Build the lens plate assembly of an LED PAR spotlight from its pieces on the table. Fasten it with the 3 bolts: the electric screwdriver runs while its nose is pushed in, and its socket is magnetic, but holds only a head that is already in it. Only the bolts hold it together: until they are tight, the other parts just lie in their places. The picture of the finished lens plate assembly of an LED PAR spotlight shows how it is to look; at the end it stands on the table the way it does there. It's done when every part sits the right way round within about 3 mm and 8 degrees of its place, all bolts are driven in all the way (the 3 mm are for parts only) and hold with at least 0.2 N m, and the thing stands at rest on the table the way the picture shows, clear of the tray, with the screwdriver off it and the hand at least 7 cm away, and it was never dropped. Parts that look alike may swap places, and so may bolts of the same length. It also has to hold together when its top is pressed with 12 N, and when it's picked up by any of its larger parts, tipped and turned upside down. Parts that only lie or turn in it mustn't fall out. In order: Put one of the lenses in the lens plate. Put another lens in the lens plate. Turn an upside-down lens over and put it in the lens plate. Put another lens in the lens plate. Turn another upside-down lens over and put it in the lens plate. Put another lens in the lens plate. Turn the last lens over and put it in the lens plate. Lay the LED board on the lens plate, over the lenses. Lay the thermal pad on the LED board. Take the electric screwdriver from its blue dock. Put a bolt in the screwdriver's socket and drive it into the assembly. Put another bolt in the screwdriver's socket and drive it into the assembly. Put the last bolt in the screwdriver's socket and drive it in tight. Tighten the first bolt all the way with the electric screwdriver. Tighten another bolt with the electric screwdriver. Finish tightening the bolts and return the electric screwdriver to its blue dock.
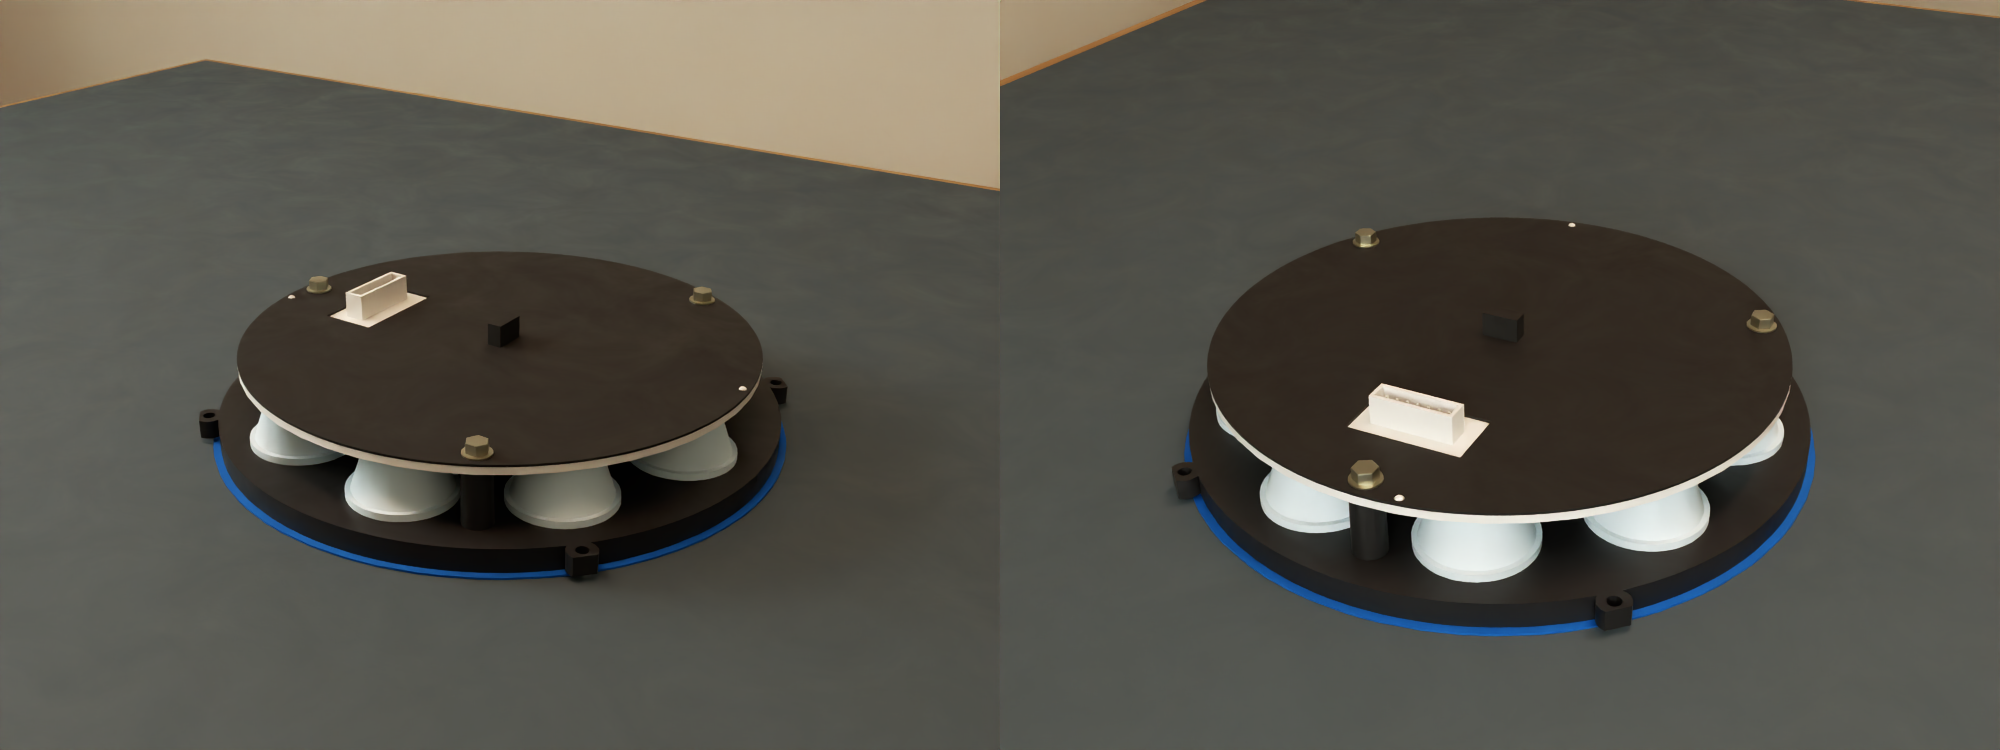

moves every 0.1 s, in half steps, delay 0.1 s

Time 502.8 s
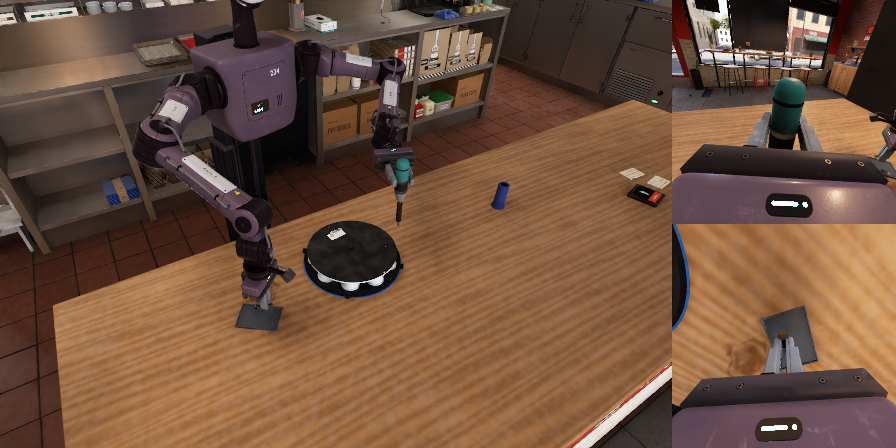C540 R455722429501600502467502406005e399619467 L548658483516510402401499484037e550634625

R499530501
R500520503
R499510504
R500502503
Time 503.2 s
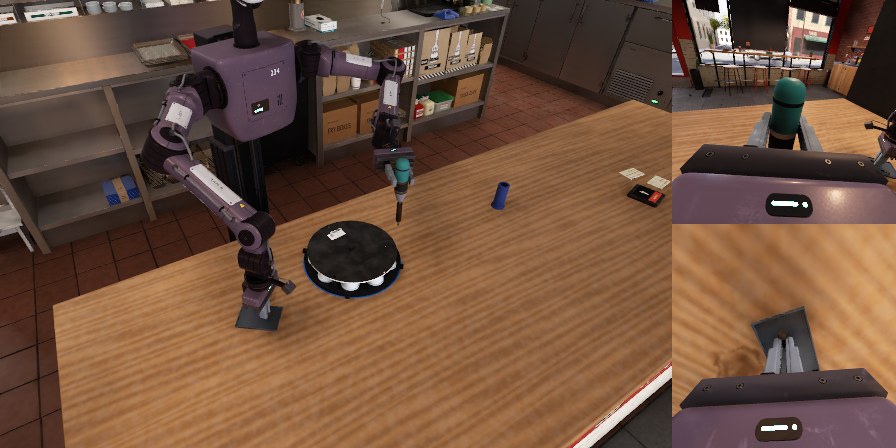C540 R454729429499600502467502406005e402623467 L548658483516510402401499484037e550634625

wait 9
R497498503500500500515
R497498503500500500511
hold
hold
hold
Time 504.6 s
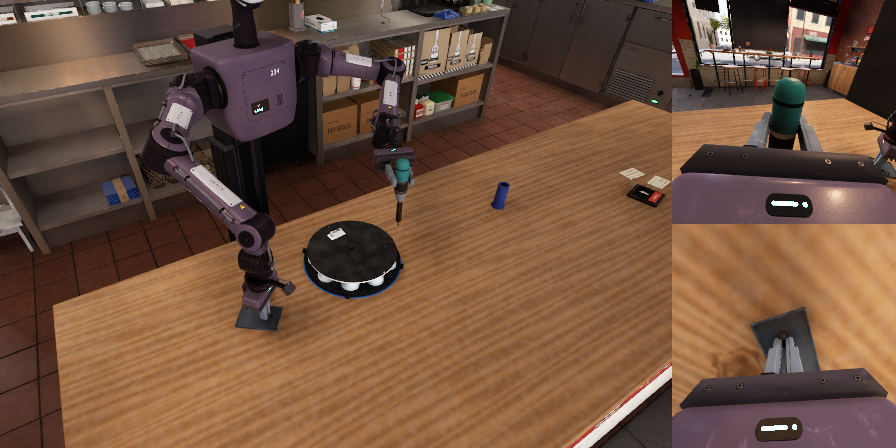C540 R455730429500600502467502406005e402623467 L548658483516510402401499484037e550634625

hold
R500494503 L500494503
R500482503 L499488501
R500466503 L497480503
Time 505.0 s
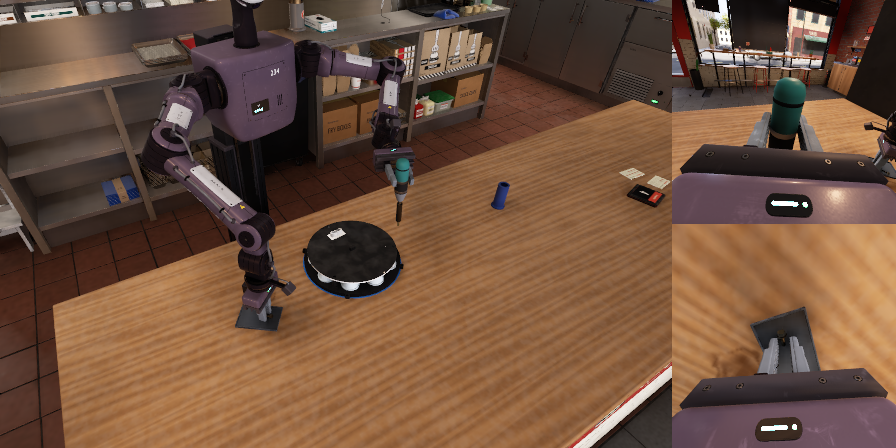C540 R455730429500600502467502406016e402623467 L548657483516510402401499484037e550634625

R499450501 L497478503
R499442501500500500497 L500480503
R500450503
R500466503500502500500
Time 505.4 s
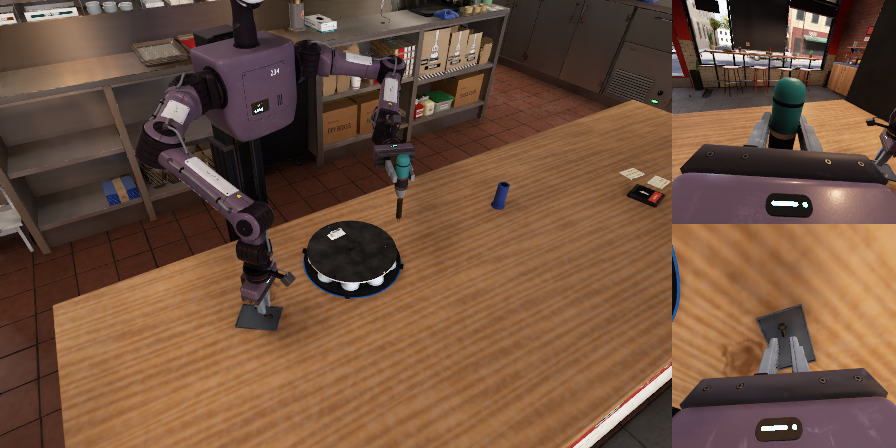C540 R455720429500600502467502406016e399619467 L547654483516510402401499484037e550633626

R500482503
hold
L497496503
hold
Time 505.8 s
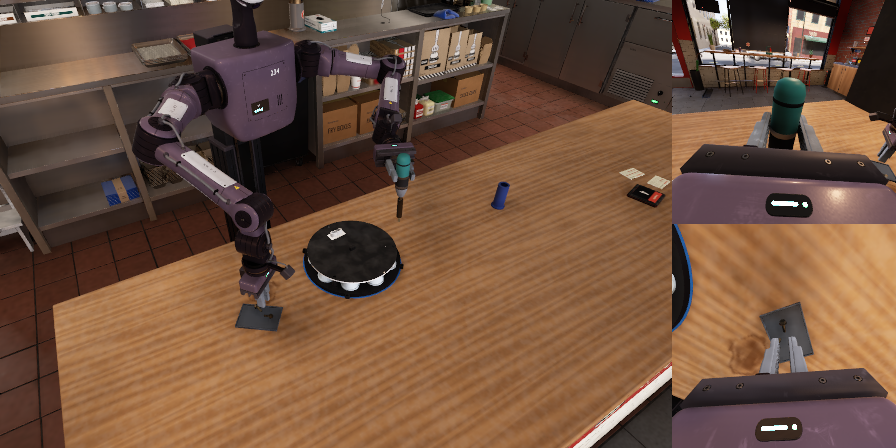C540 R455716429500600502466502406013e398617467 L548654483516510402401499484037e550633626

hold
hold
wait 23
R497506503500498500500
R497520503500496500500
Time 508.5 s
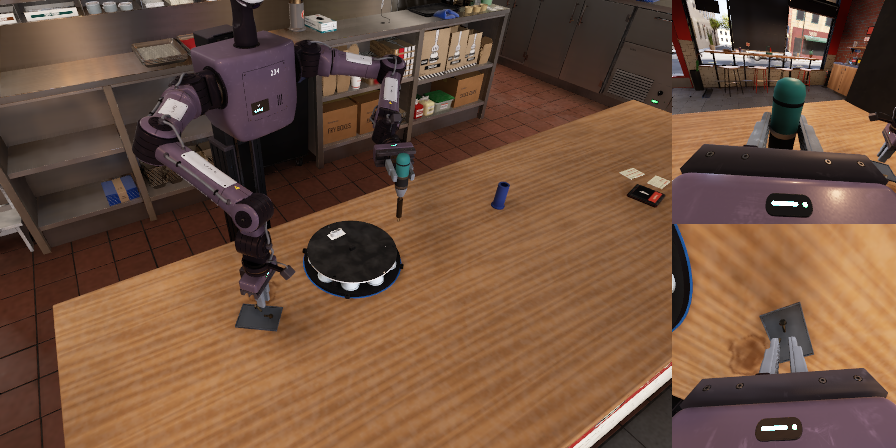C540 R455716429500600502466502406013e398617467 L547654483516510402401499484037e550633626

R497536503500494500500
R499548504500492500500
R497550506500494500500
R499538504499496499500
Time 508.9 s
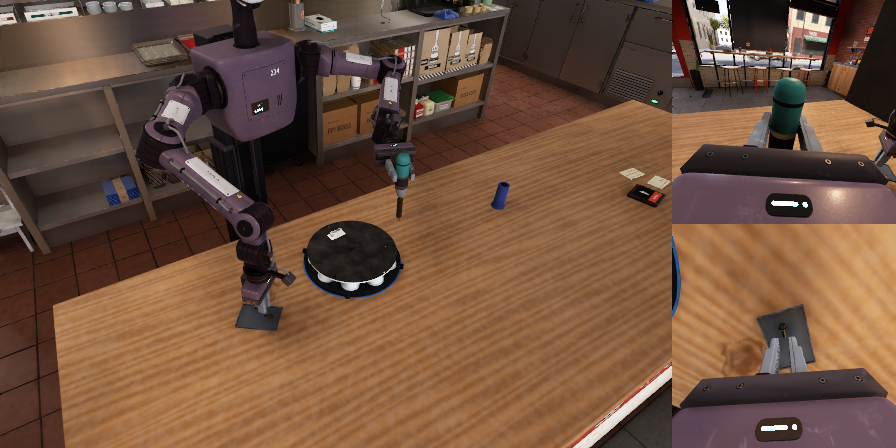C540 R455724429499600502470502405013e400620467 L547654483516510402401499484037e550633626

R497524503e517510503
R497514503
R500508503
hold
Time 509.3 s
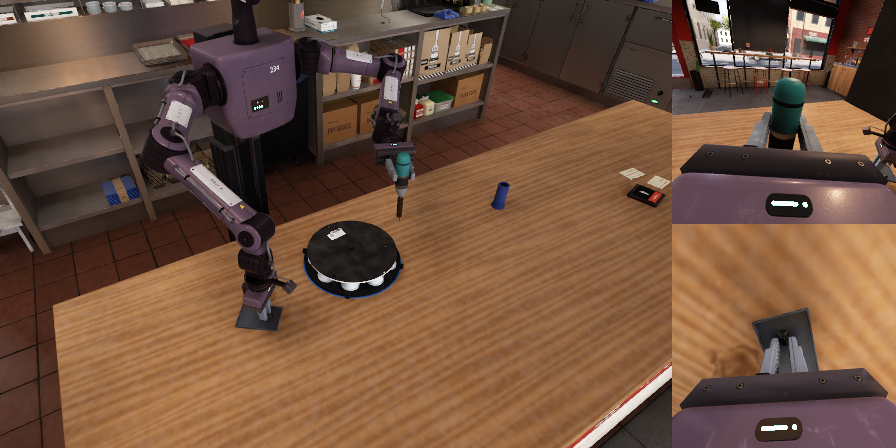C540 R455730429500600502472502404013e402623467 L547653482516509402401500484037e550631625

hold
R500498503500500500487
hold
hold
hold
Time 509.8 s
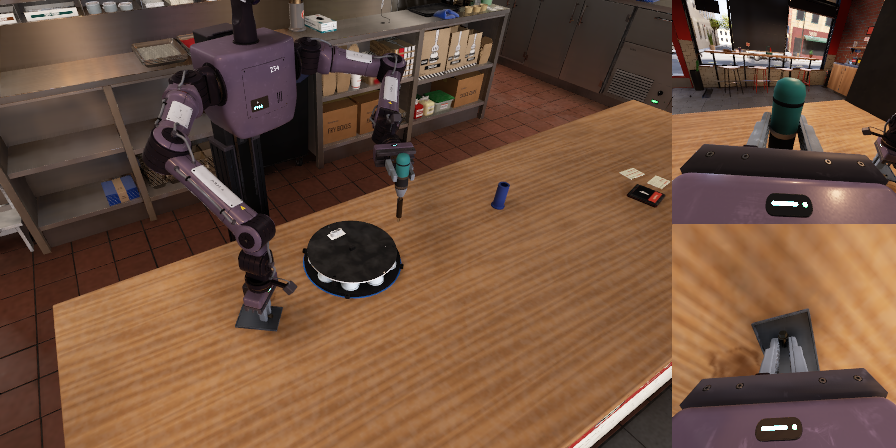C540 R455731429500600502472502404013e402623467 L547654483516510402401499484037e550632625

hold
hold
hold
hold
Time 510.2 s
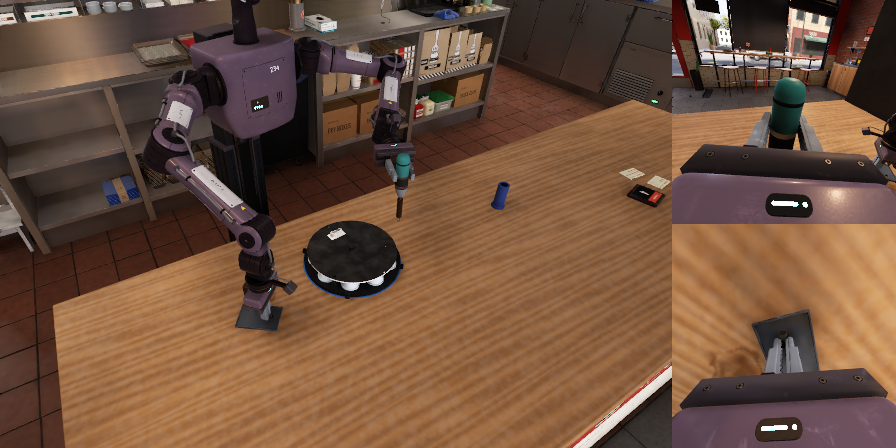C540 R455731429500600502472502404004e403623467 L547654483516510402401499484037e550632625

hold
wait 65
R497496503
R499482501
R504464504499500499500
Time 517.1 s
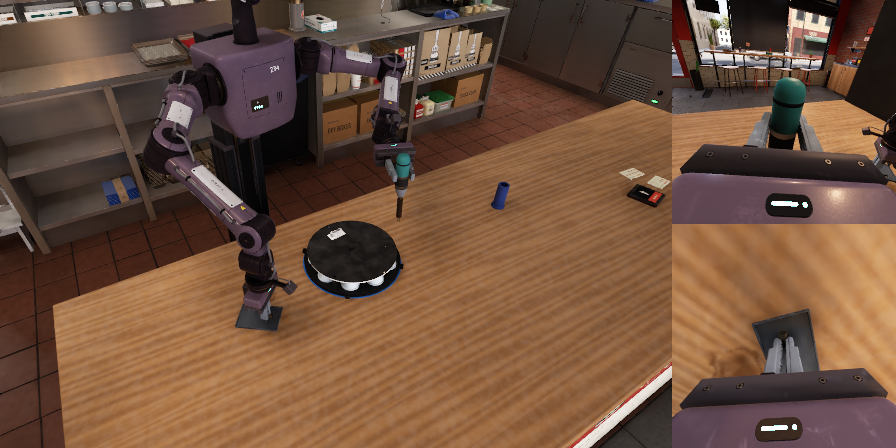C540 R455731429500600502472502404005e402623467 L547654483516510402401499484037e550632625

R523448517498498490500 L499494504
R543442530500494480500
R560450541499492472500
R570464548498492465500 L499498501
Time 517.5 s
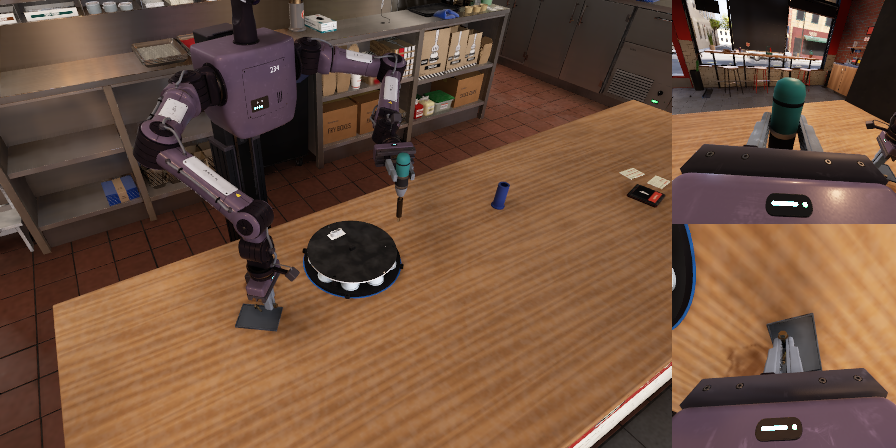C540 R460721432507600501474503403005e397619467 L547653483516510402401499484037e550631625

R576470551498492462500 L499500501
R576470551499492463500 L499502501
R577470552498490465500
R577474552496490463500 L499500504
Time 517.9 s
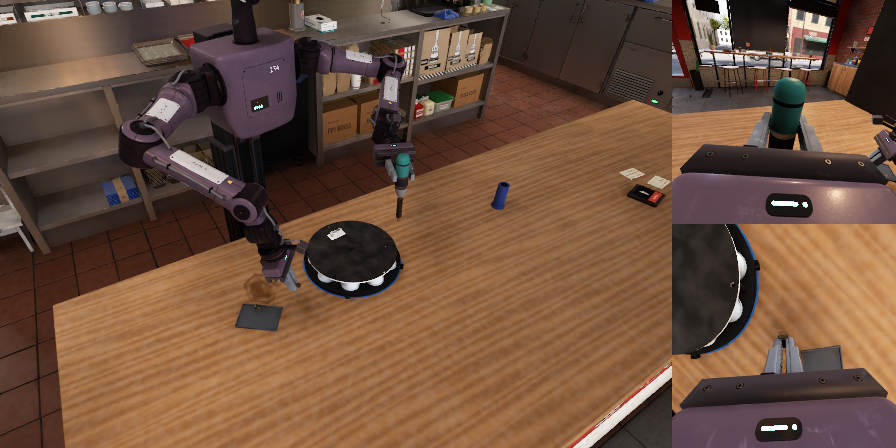C540 R476714443533594501482508402005e388619467 L547654483516510402401499484037e550632625

R577474552498490462500 L499502504
R577476552499490463500e501516501 L499502501
R577478552499492463500 L499502501
R576480551498492462500
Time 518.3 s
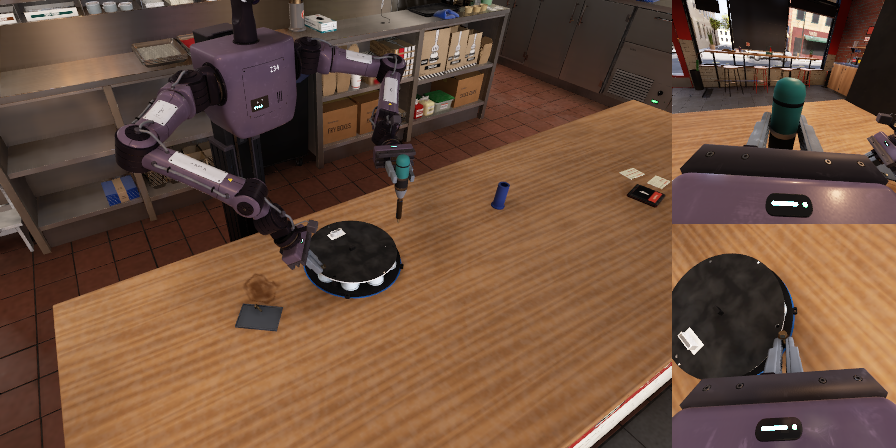C540 R494709454557582503492510401005e385623468 L547655483516510402401499484037e550632625

R572482552498490462500 L497502503
R572482552496490463500 L497500503
R573484554496492463500e534534499 L497502503
R575488552498492462500 L499502501
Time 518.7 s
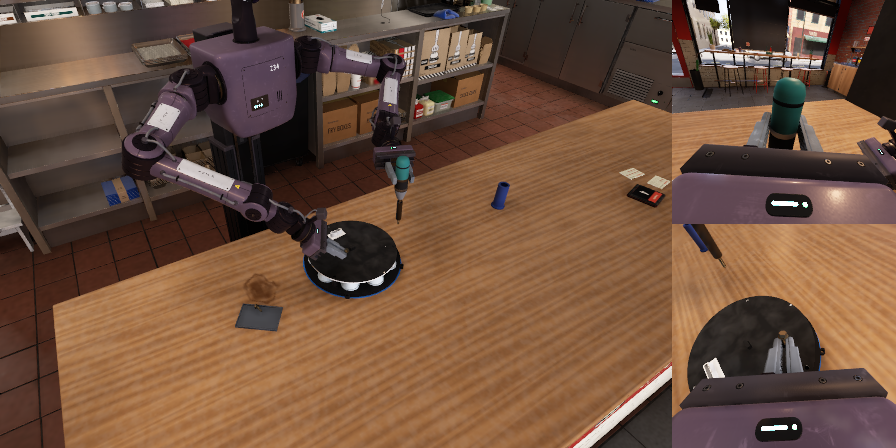C540 R511705465577563507501509400005e388629468 L547656483516510402401499484037e550632625

R573488554498490462500
R572490552498490465500 L499496501
R570494554498492465500 L497500503
R572494555498492462500
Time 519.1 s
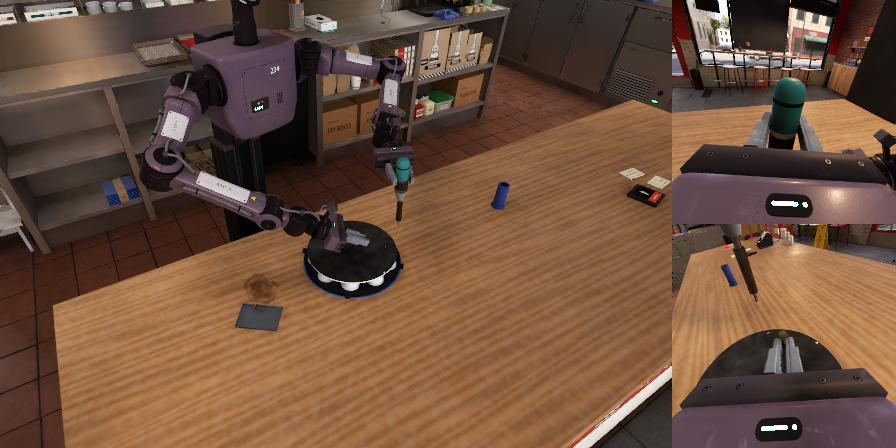C540 R527702476591540512510506401005e397638469 L548657482516510402401499484037e550633625

R570498548498492468500
R566502538498494476500 L499498501
R551506525500498486500
R534508514 L497498503
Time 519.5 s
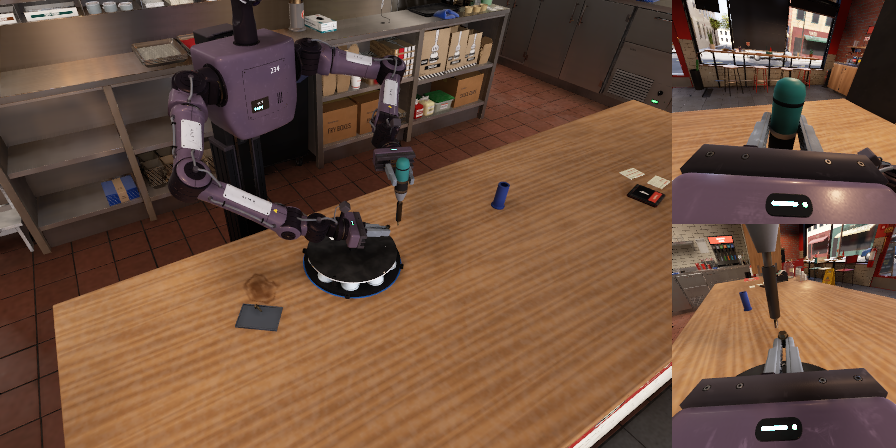C540 R543702486597518517517501401005e410650474 L548657483516510402401499484037e550634625

R514504505499500499500
hold
L496496501499500501500
hold
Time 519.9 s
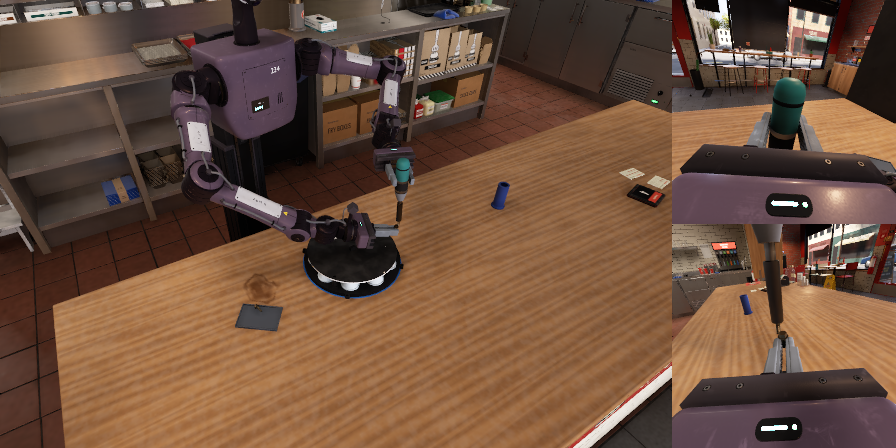C540 R548703488597515517517500401005e415653477 L548657483516510402401500484037e550634625

R499498501
hold
hold
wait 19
R503492506
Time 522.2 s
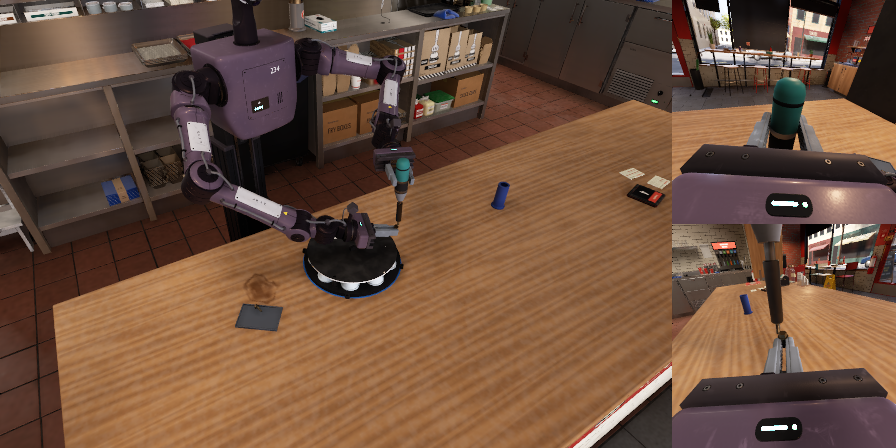C540 R548704488597516517517501401005e415653477 L548657483516510402401499484037e550634625

R509484511
R509482511 L497496500
R504484510
R502484507
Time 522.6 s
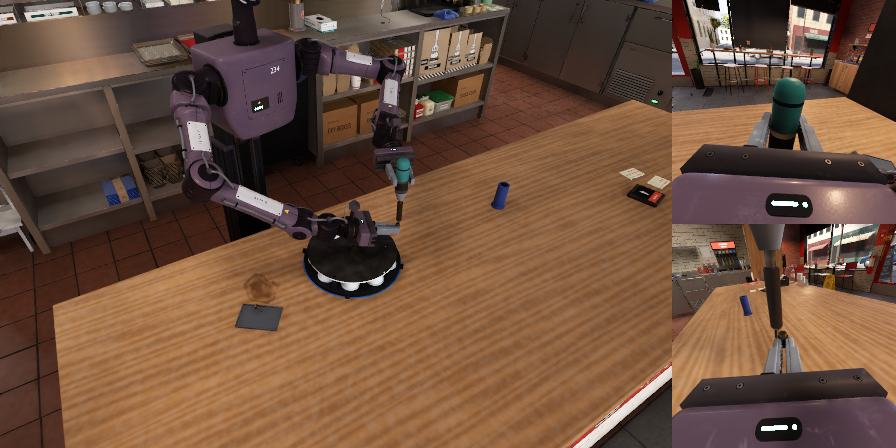C540 R549702488597516516516501401005e415652477 L548657483516511402401500484037e550633625

R500484506
R500484506
R503482506
hold
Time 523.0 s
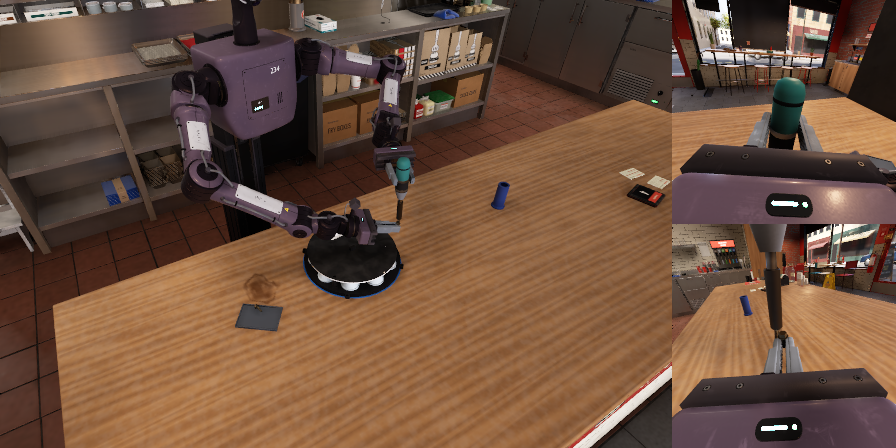C540 R549701489597517516517501401005e415651476 L548657483516511402401501484037e550633625

hold
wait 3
R504488507
R510488510
R512488511
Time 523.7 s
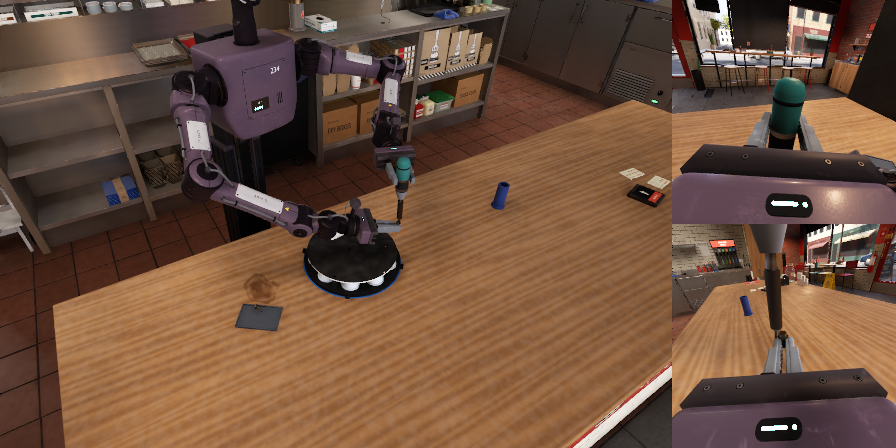C540 R550701489597517516517501401005e415651476 L548657483516510402401501484037e550633625

R509484508
R506482506
hold
R503484506
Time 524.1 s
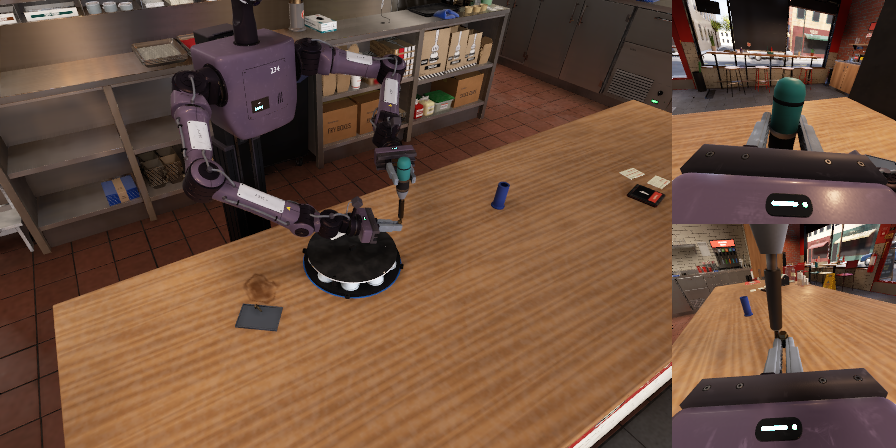C540 R551700489597517517517501401005e416651476 L548656483517510402401502484037e550633625

hold
R503486506500498500500e511490503
R503486506499498504500
R501486504497500506500
R500490506500500506500
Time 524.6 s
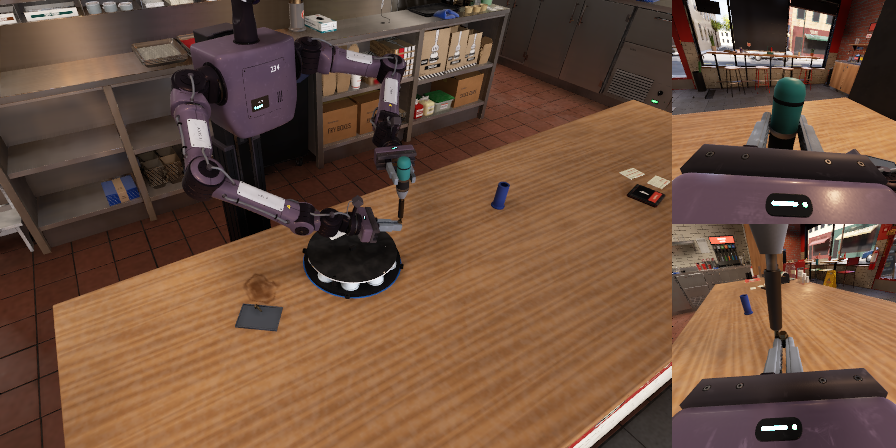C540 R551700489597520517517501401005e416649476 L548656483517510402401502484037e550632625

R503492506500498503500
R503488506500498500500
hold
hold
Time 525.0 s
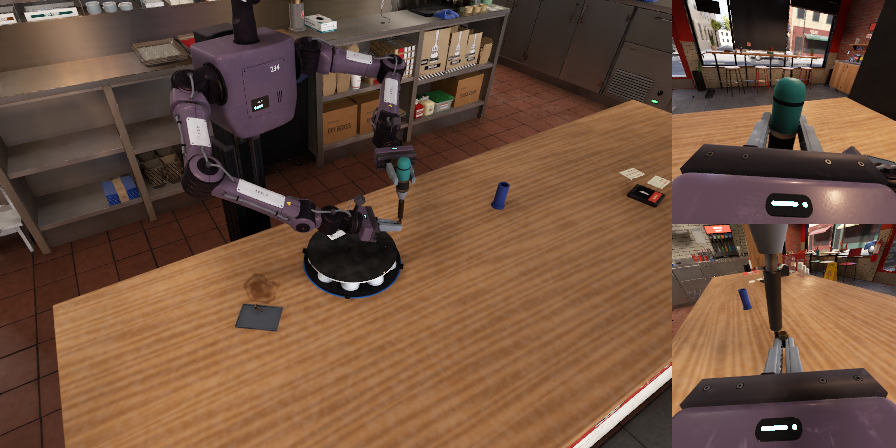C540 R550701489596524517517501401005e416647475 L548657483516510402401502484037e550632625

hold
hold
hold
hold
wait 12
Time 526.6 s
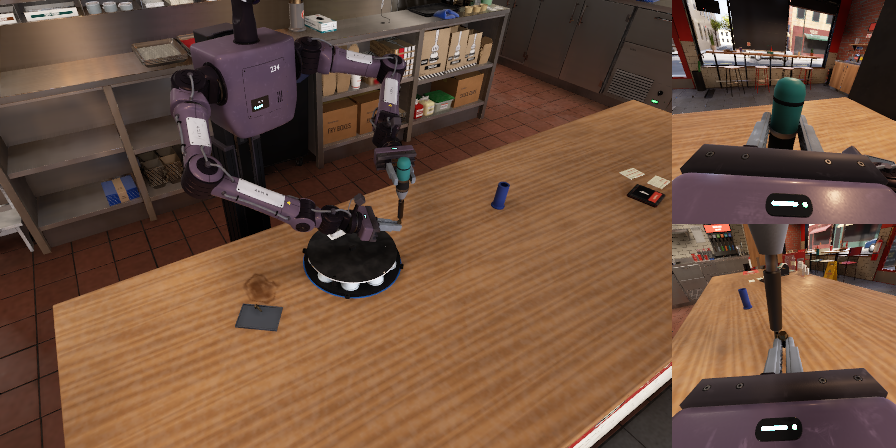C540 R550701489595525517517501401005e416647475 L548656483516510402401501484037e550632625

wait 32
R503490506
R504502504
R497512503
R473514499
R446510493500500503500
